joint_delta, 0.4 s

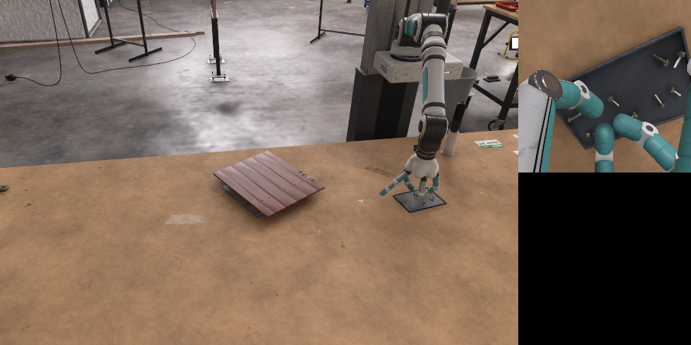R joints 18 67 58 -1 56 -39, 715 -220 31, -2 0 -100, 93 36 -2, 16, tips 0 -16 133, 112 -36 130, 10 13 133, -9 12 133, -113 -36 129. Torso joints 672. Base. Camera 1743 -894 864, -82 11 -56, 14 99 0

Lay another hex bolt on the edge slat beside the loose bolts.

R496519499498483457501t500500500i502499499m500500499r500500500l501500500
